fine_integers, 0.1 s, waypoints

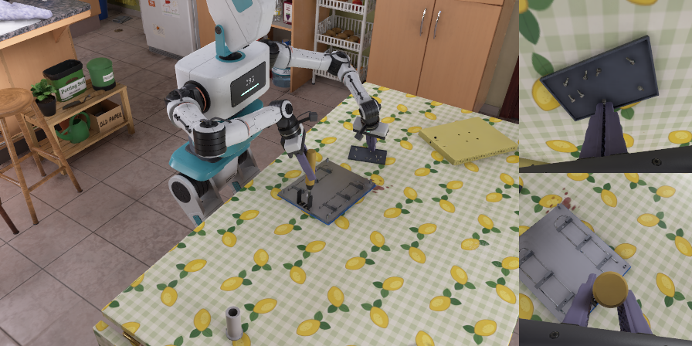R 438 -59 161, 38 19 -91, 44 -90 0, 31. L 471 391 19, -3 43 -90, -100 -8 0, 1. Base. Camera 1045 -1211 1153, -46 65 -61, 82 57 -2
43842,-5907,16071,-28980,-6800,-6390,3107,47057,39076,1901,-20604,18976,4625,137,0,0,0

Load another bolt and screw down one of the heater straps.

43982,-5829,15346,-29062,-6638,-6289,40,47100,39183,1783,-20607,18999,4577,0,-16,4,-2
